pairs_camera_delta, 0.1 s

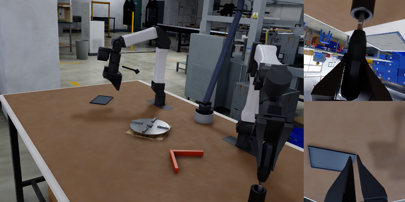R -189 -72 1554, -20 93 30, 25 34 -90, 10. L 277 155 675, -24 79 -56, 96 14 -23, 29. Camera 531, 6 -95 -31

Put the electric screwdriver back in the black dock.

R: position x=+0 y=+0 z=+0 grip=+1 | L: position x=-1 y=+18 z=+7 rotation rx=+0.1 ry=+0.0 rz=+0.0 grip=-11
